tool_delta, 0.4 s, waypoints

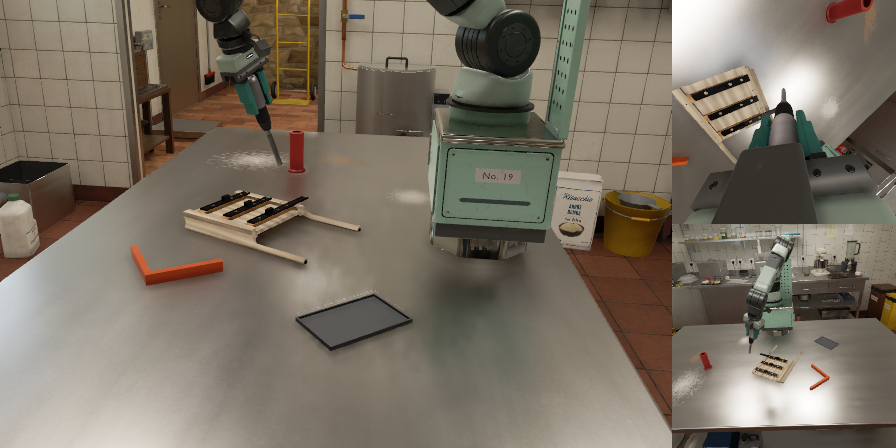R -157 234 1287, 27 93 25, 55 -37 75, 34. Camera 469, 1 36 93, 100 -3 0

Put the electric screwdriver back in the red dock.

R575630506521498509466
